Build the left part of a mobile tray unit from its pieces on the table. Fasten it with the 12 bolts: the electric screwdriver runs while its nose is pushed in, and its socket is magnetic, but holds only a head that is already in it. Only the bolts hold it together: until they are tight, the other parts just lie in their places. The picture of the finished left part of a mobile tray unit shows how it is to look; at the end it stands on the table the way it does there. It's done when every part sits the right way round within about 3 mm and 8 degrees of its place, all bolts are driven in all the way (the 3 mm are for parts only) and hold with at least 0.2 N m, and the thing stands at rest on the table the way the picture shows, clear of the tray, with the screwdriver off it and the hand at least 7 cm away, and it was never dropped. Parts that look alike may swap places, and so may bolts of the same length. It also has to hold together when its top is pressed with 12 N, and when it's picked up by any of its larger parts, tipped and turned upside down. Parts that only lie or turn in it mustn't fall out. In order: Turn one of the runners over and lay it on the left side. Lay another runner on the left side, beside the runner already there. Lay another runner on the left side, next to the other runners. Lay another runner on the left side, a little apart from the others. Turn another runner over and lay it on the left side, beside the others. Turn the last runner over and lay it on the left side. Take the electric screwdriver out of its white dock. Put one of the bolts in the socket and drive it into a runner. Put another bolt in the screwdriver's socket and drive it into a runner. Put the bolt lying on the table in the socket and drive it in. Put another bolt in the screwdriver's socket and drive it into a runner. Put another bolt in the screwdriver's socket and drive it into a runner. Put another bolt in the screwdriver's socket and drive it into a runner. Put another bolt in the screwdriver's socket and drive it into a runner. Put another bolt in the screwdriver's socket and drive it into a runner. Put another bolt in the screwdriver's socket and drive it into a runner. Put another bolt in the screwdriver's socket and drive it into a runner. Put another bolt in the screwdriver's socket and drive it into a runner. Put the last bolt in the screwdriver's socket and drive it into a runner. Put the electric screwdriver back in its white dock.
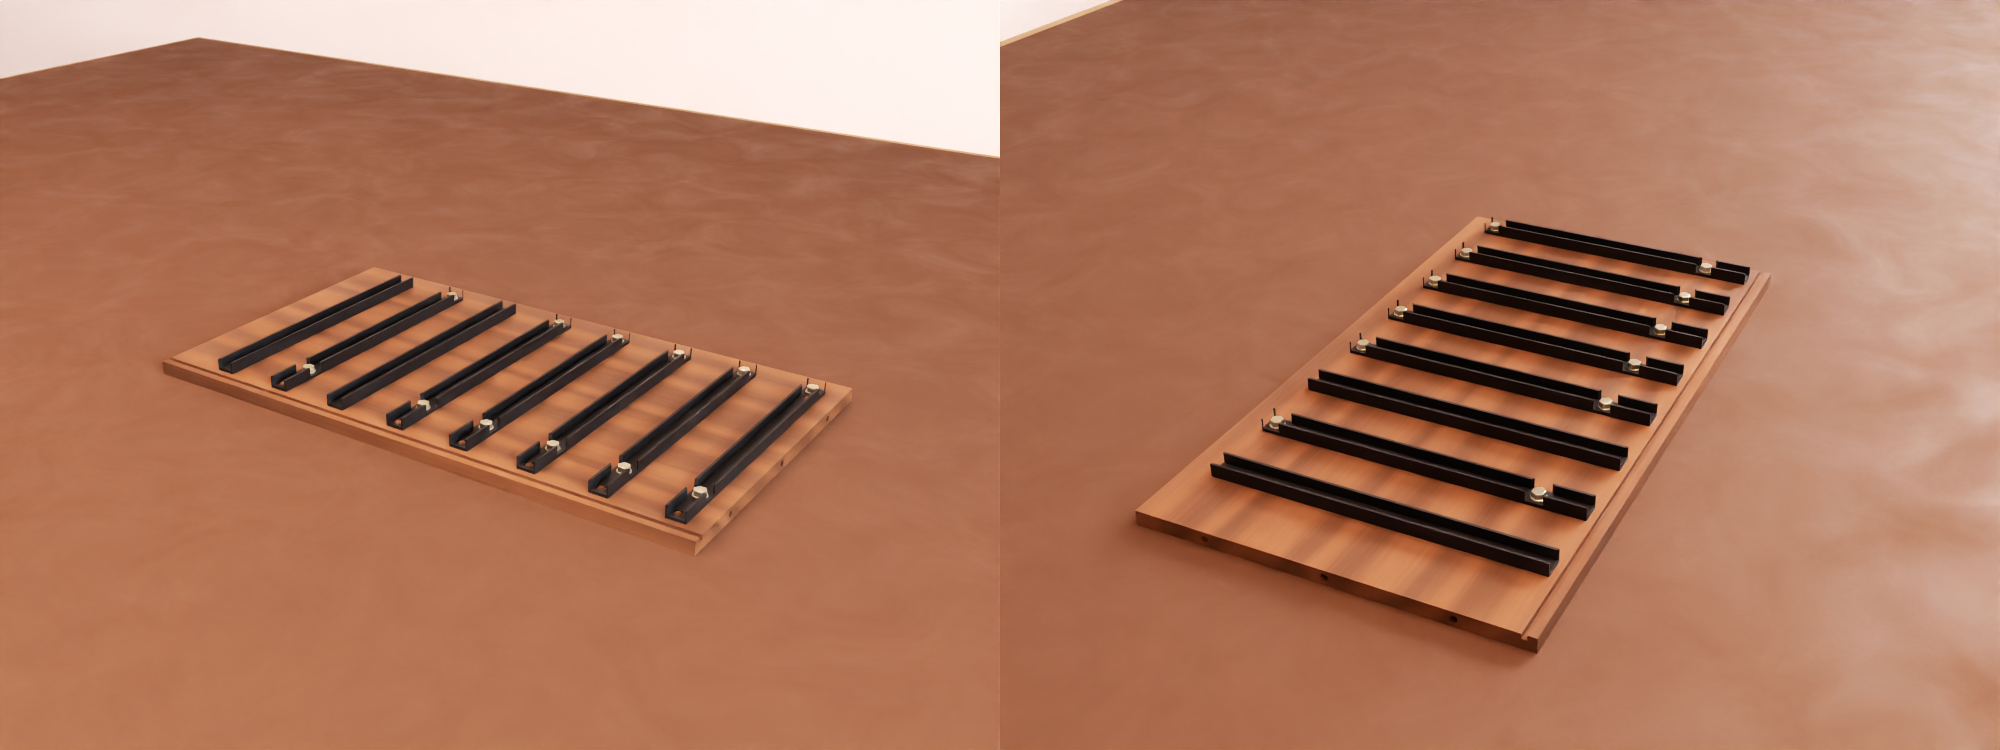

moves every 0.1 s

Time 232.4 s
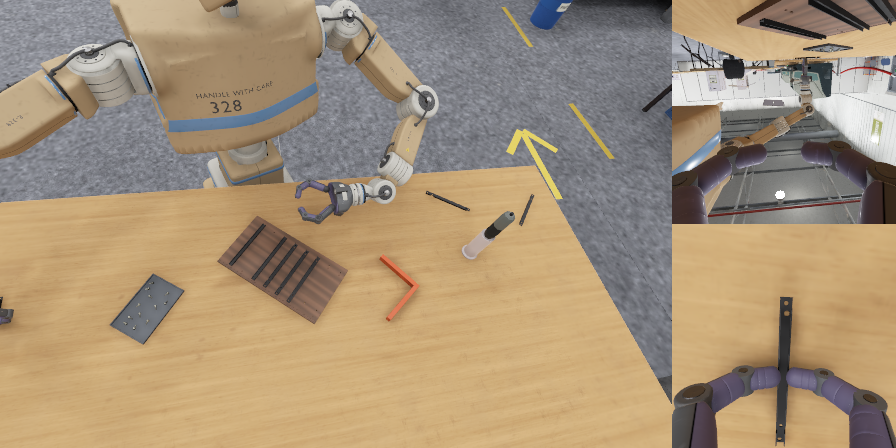C560 R334719293499600501597500526004t500489630i500510630e355629339 L500686367403500475525500403028t500522630i500478630e580659440

Ri500491495
Rt500506497i500490495
Rt500507496i500489494
hold
Rt500508495i500488493
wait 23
R501494502 L502499497
R501484501 L507498488
R507475499499501500500 L512498480
R518472496500502500500 L515499473
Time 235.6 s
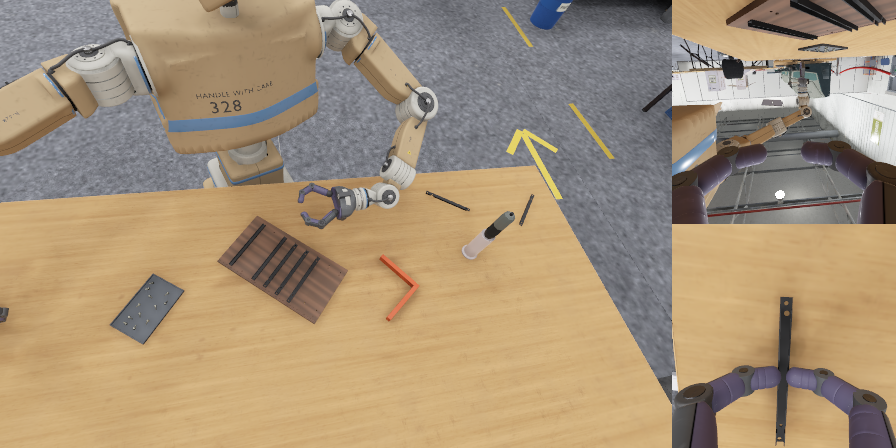C560 R334713292499600500597501525004t500489630i500510631e353626340 L503686362403500475525500403028t500522630i500478630e579658436

R531477493500504500500 L515499472
R542487489500506500500 L512498477
R548494487500507500500 L508498485
R553498487501507500500
R554499488500506499500
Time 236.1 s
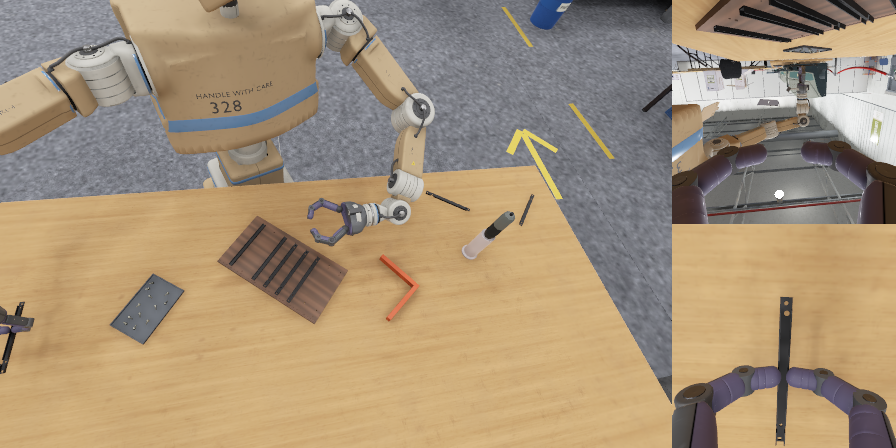C560 R356708286499600501599501515004t500489630i500510631e357623337 L509686352403500475525500403028t500522630i500478630e574656427

R554499488500507499500e525496483 L500498502
R553498490500507499500
R551497493500507500500
R552498496500507499500e526496486
R554498498500507499500
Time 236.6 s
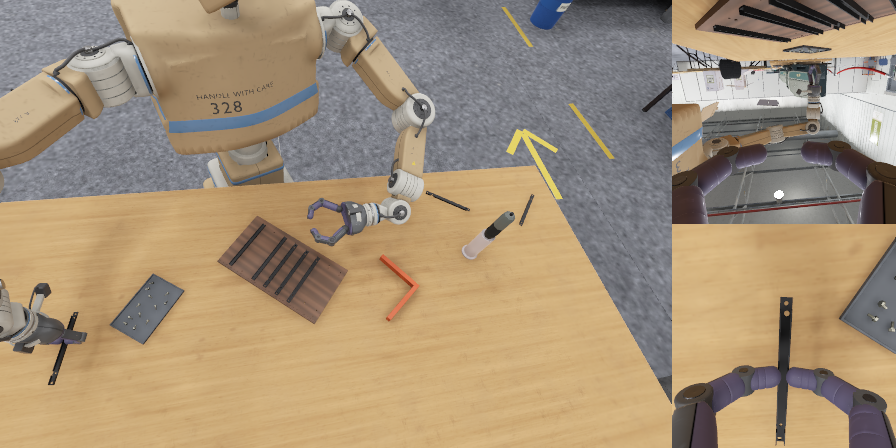C560 R384708282499600501600501503004t500489630i500510631e369621331 L508685352403500475525500403028t500522630i500478630e575656427

R554497501500507499500
R553498506500507500500e526497490
R554498510500507500500 Le498499498
R552497512500507500500
R555497515500507499500
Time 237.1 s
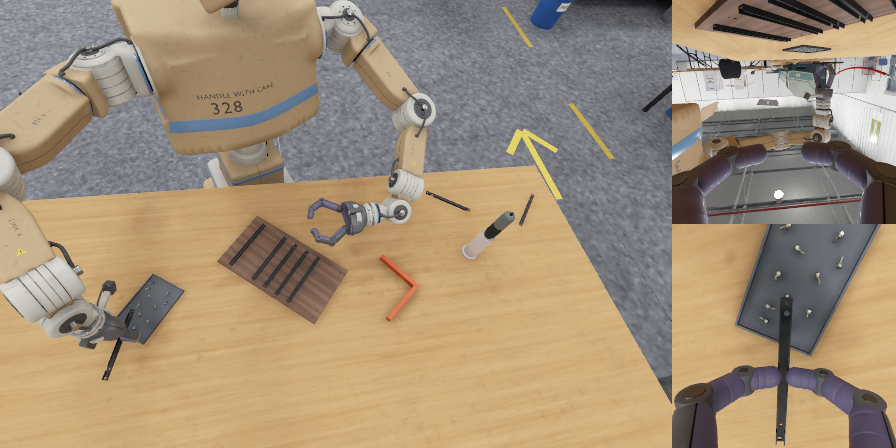C560 R412707285499600500600501490004t500489630i500510631e383618326 L509685352403500475525500403028t500522630i500478630e575656427

R551501518500507499500
R550499519500507499500e527497495
R548497523500507499500 Le498501498
R546495526500507500500
R545496528500507499500e528497498
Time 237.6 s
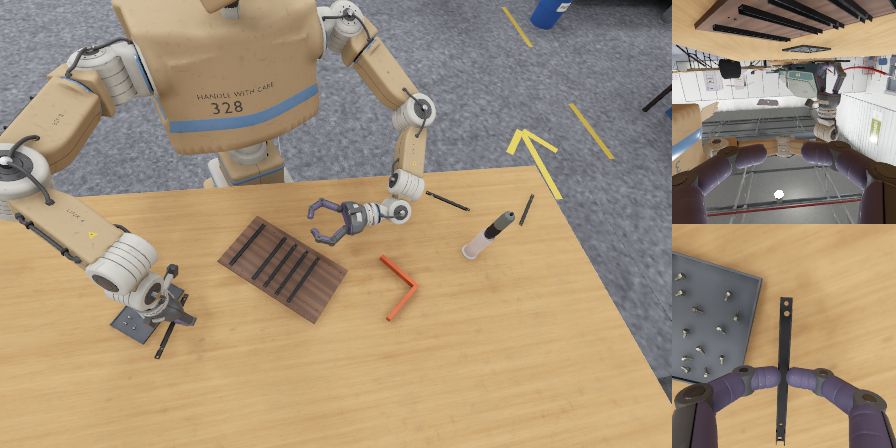C560 R437707297499600500597501478004t500489630i500509631e396617325 L509685352403500475525500403028t500522630i500478630e574656427

R544501531500507500500e531498499
R544499532500508499500
R540499535501507500500
R538497539501507499500e530495503
R534498542500507500500 Le497498497
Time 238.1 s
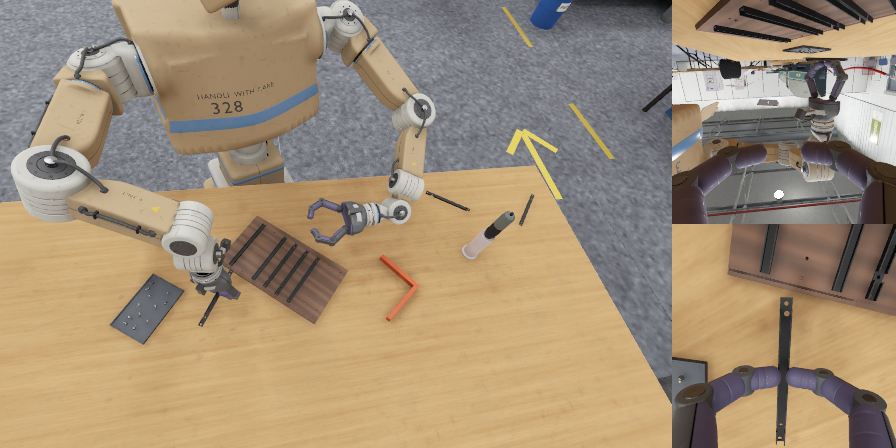C560 R459707315499600501594501465004t500489630i500509631e411616326 L509686352403500475525500403028t500522630i500478630e574656427

R531497542500507500500e528498505
R529499543501507500500e528498507
R528495544500507499500e530492509 Le498498497
R524498544500507499500
R520501541500506499500
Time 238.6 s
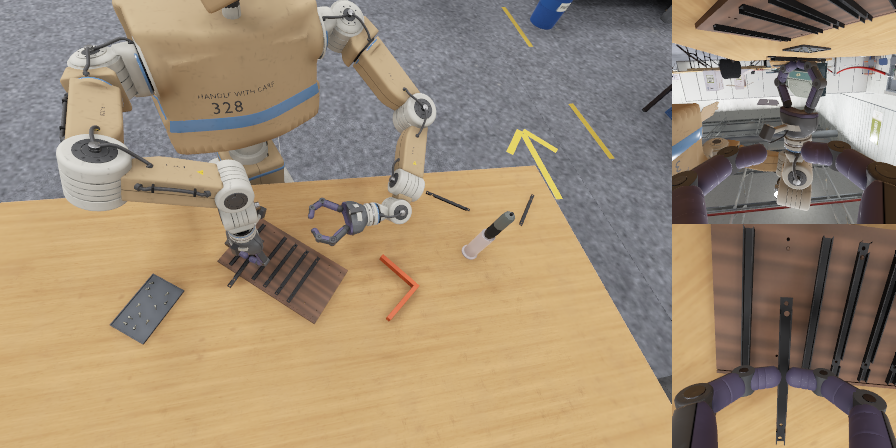C560 R473706337500600500589500454003t500489630i500509631e425613330 L509685352403500475525500403028t500522630i500478630e575656427

R515508533501505500500
R510511521501503500500
R505515511
R502516505
R500513502
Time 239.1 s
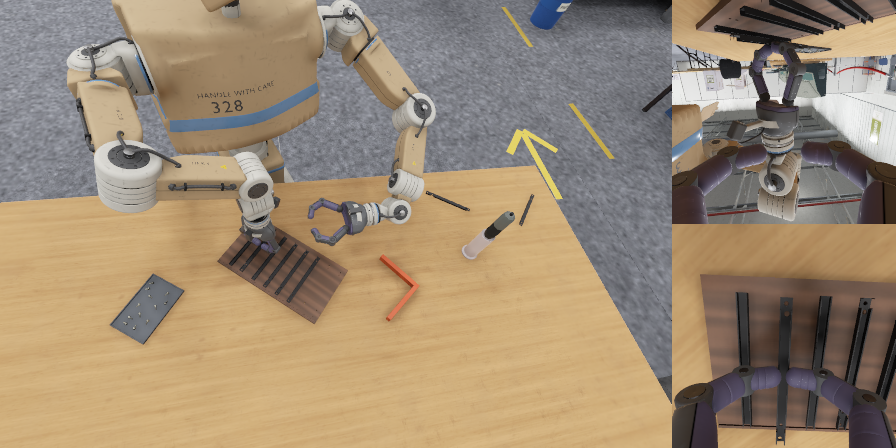C560 R478712348500600501586501449003t500489630i500509631e433620333 L509686352403500475525500403028t500522630i500478630e574656427

hold
hold
hold
hold
hold
R499499501
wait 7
Ri500488494
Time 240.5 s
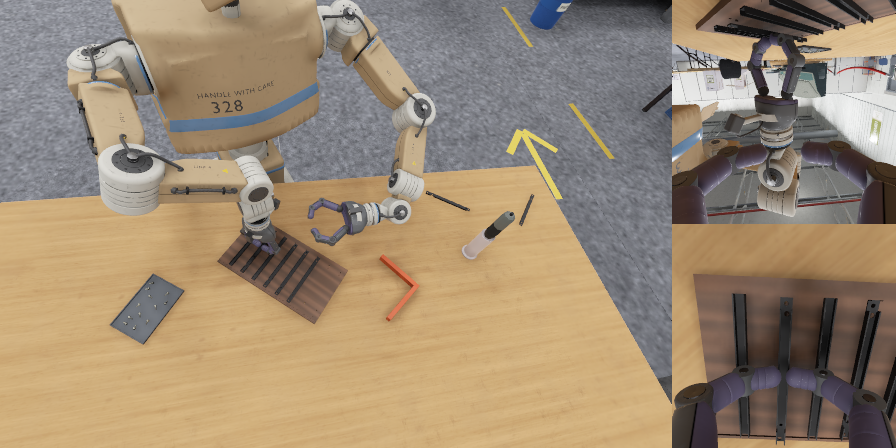C560 R478715348500600501586500449003t500489630i500509631e433621333 L509686352403500475525500403028t500522630i500478630e574656427

hold
hold
Ri500488493
hold
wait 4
R499500502i500488492
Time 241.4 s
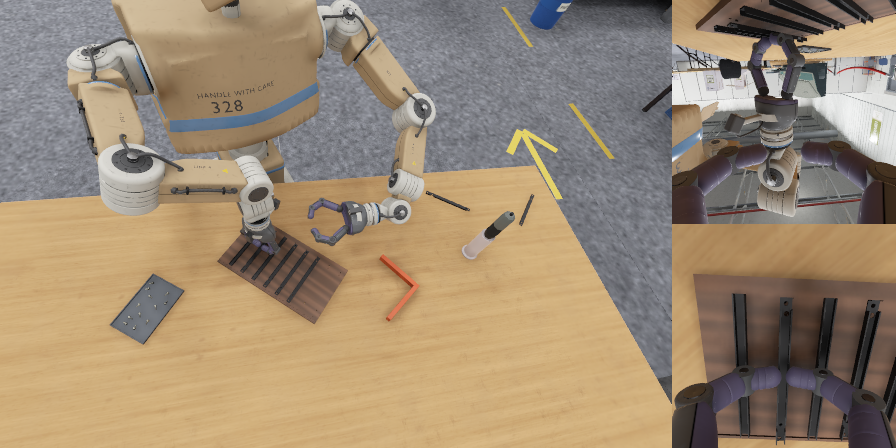C560 R478715348500600501586500449003t500489630i500509631e433621333 L509686352403500475525500403028t500522630i500478630e574656427

R499501503
R499501503
R499501502
hold
R499500501
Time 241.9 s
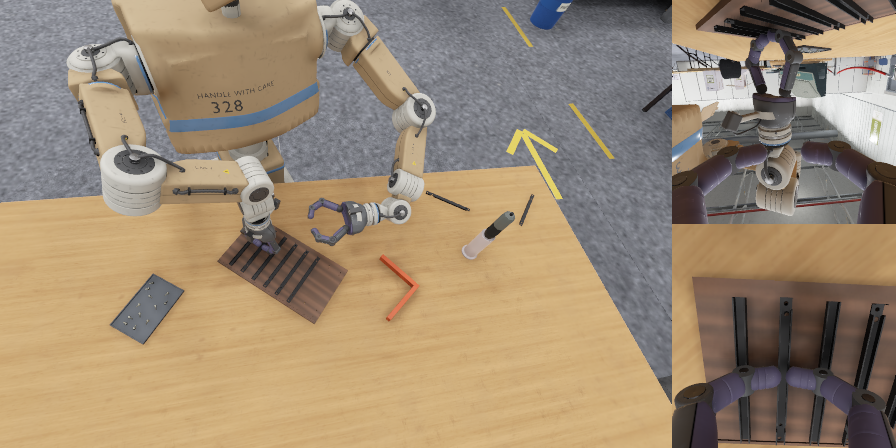C560 R478716349500600501586500449003t500489630i500509631e433622333 L509686352403500475525500403028t500522630i500478630e574656427

R499500501
Re501498501
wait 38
R499499501
R499498501
R499498500
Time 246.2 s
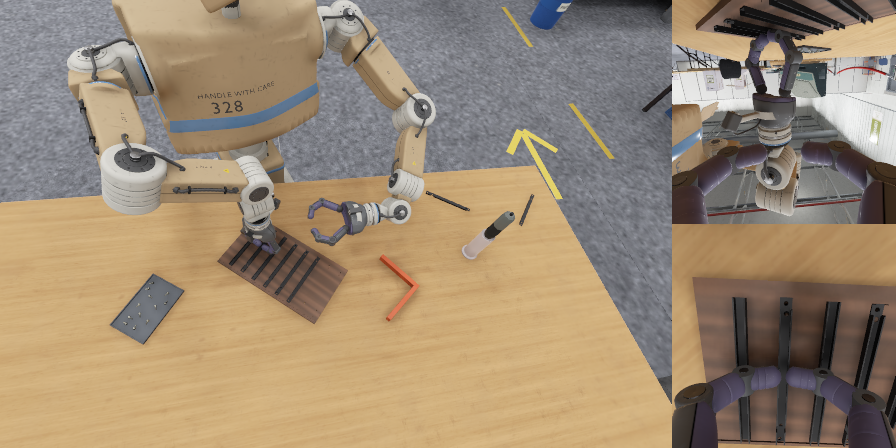C560 R478716349500600501586500449003t500489630i500509631e434621333 L509686352403500475525500403028t500522630i500478630e575656427

hold
hold
R499500500
hold
R498500501
R498500501
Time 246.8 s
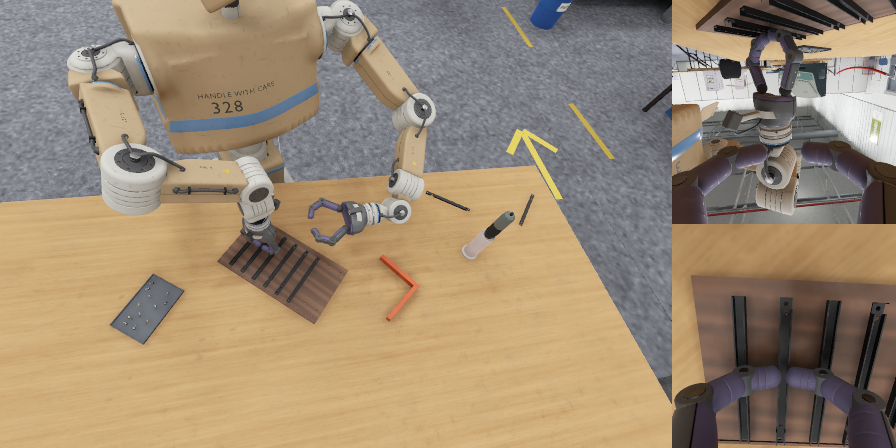C560 R478716349500600501586500449003t500489630i500509631e433621333 L509686352403500475525500403028t500522630i500478630e575656427

hold
hold
hold
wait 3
Rt500507496
Ri500487492
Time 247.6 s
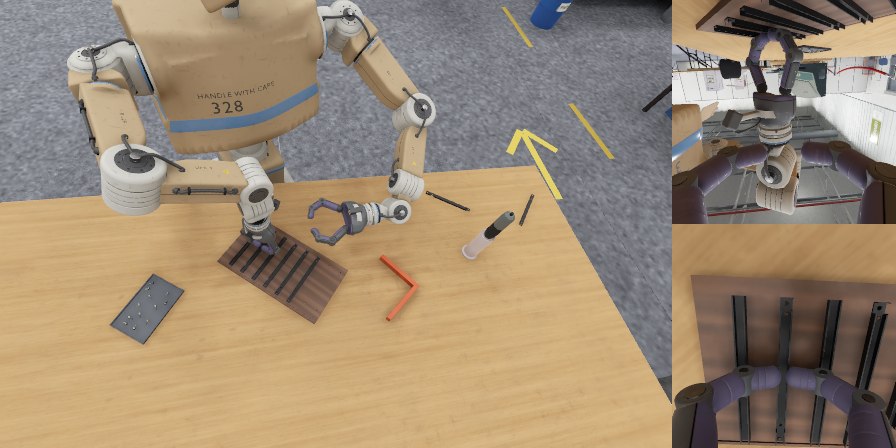C560 R478717349500600501586500449003t500489630i500509631e433621333 L509686352403500475525500403028t500522630i500478630e575656427

hold
Ri500488492
hold
hold
hold
hold
hold
hold
hold
hold
hold
hold
hold
hold
hold
Rt500508495
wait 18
R499500501t500507496i500490494
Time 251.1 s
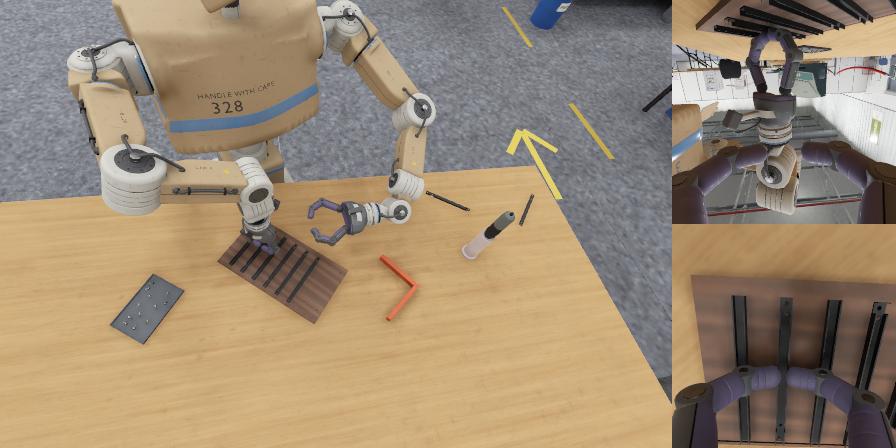C560 R478717349500600501586500449003t500489630i500509631e433621333 L509686352403500475525500403028t500522630i500478630e575656427

Rt500503498i500495497
R498500501t500498500i500503500
Rt500493502i500510503
hold
hold
